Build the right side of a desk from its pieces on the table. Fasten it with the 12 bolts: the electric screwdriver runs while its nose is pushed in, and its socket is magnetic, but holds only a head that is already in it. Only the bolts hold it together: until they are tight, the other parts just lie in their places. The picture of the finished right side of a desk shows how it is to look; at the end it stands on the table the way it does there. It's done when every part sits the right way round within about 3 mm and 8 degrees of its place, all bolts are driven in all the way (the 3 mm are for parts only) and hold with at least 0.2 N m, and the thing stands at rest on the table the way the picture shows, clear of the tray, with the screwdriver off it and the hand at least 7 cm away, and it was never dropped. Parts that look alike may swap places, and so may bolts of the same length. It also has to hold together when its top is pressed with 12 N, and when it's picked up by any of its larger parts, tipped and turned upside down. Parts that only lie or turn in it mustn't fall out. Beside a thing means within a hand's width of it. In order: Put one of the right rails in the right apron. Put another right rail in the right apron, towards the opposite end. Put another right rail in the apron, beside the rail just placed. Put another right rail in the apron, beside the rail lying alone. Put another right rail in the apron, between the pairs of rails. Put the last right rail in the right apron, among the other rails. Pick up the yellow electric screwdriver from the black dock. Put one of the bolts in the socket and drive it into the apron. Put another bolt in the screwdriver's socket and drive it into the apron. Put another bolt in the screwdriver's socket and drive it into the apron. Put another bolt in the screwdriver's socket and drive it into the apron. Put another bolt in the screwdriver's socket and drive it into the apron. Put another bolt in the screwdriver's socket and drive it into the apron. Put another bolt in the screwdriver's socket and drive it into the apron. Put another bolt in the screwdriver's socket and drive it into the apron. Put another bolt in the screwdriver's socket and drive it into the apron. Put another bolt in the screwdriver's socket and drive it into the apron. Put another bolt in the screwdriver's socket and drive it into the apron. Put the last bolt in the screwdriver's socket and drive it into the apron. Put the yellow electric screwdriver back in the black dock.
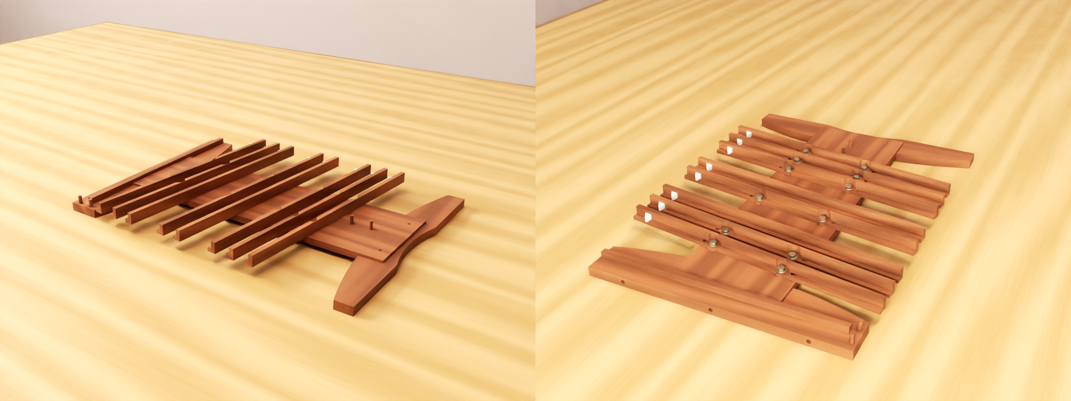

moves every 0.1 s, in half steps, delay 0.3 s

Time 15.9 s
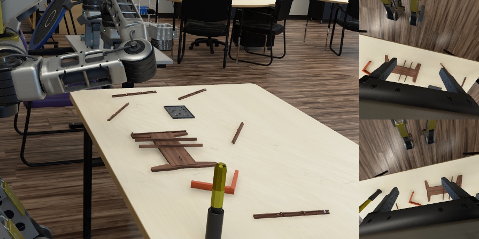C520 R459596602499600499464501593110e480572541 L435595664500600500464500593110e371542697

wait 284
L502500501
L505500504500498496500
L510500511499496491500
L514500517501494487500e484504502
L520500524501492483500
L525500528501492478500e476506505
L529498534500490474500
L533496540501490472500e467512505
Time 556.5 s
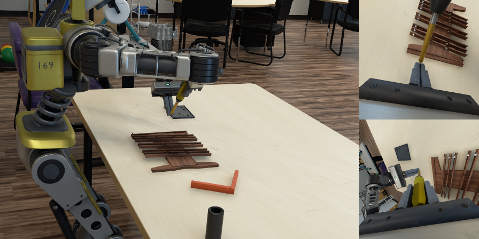C520 R514634690477577560528564428031e522584585 L503666715522580444407500463001e425605771

R499504502 L504488491
L504490491
L503492493
L502496496
L501498498
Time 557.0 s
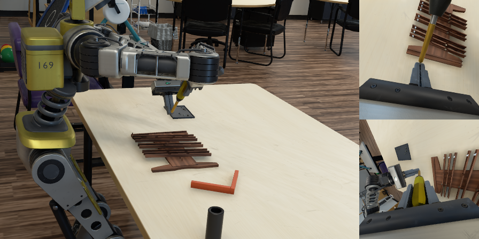C520 R514633689477577560528564429031e521584585 L503665714522581445407499463001e426605771

L500498500
L500498500
L502496496
L502492494
L503490493
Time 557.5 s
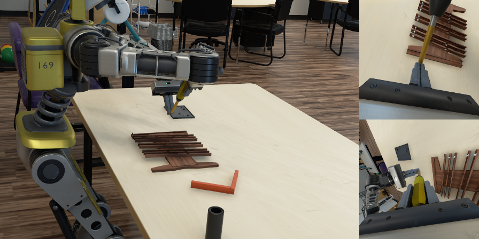C520 R514633690477577560528564429030e522584585 L503665714522580444407499463001e426605771

L503490493
hold
hold
L502494496
L501498498
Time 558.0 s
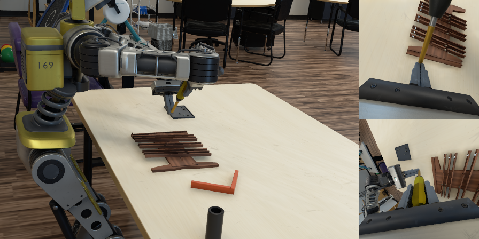C520 R514633690477577560528564429030e522584585 L503665714522580445407499463001e426605771

L498502499
L497502501
L499502502
hold
hold
hold
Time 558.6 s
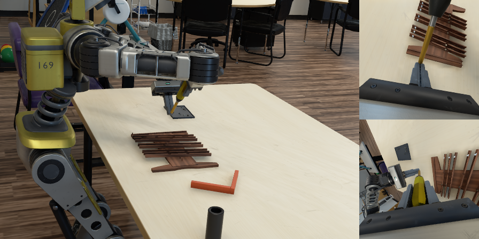C520 R514633690477577560528564429030e522584585 L503665714522580444407500463001e425605771

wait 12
L499500502
hold
L499502502
hold
hold
hold
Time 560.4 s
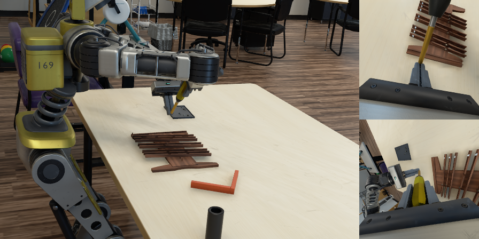C520 R514634690477576560528564429030e522585585 L503665714522580444407500463001e425605771

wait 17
L498502499500500500514
L498502499500500500508
L500502500
hold
hold
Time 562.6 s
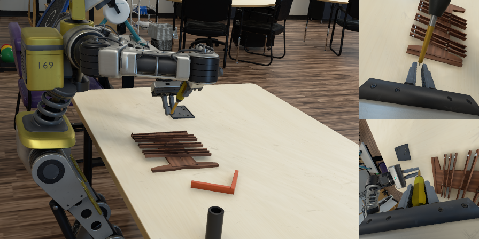C520 R514634690477577560528564429030e522585585 L503666714522580444407499463013e425606771

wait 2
R501496498 L498498504
R502494496 L497498507
R501490494496500498500 L493498510498502499500
R497488492490500498500 L489498506496504498500
R489488495473500491500 L486502487490510498500
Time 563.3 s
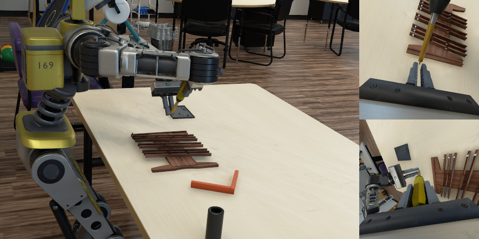C520 R514633690477577560528564428030e522584585 L502666715522580444407500463009e425606771

R483490499457500484500 L482508460484518497500
R476492501444500478500 L483514434478524495500
R474496500437500475500 L484516417475526493491
R476500501445500476500 L488518425478522495500
R482504501460500483500 L491518444485516496500
